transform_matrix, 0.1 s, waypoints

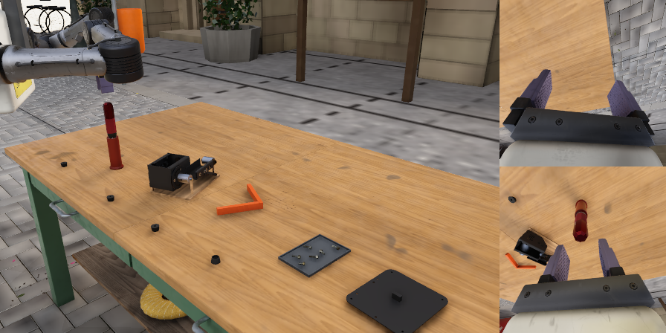R 329 7 1042, 0 0 -100, -26 97 0, 50. L 313 456 1057, 0 0 -100, 0 100 0, 94. Base. Camera 470 -1503 1363, 20 90 -39, 97 -22 -2
right matrix: -0.967 -0.256 0.000 0.329 -0.256 0.967 0.004 0.007 -0.001 0.004 -1.000 1.042; gripper: 0.050
left matrix: -1.000 -0.001 0.000 0.313 -0.001 1.000 0.001 0.456 0.000 0.001 -1.000 1.057; gripper: 0.094
base: 0.000 0.000 0.000

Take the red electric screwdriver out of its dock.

right matrix: -0.964 -0.264 -0.002 0.326 -0.264 0.964 -0.005 0.005 0.003 -0.004 -1.000 1.036
left matrix: -1.000 -0.001 0.001 0.313 -0.001 1.000 0.002 0.455 -0.001 0.002 -1.000 1.058
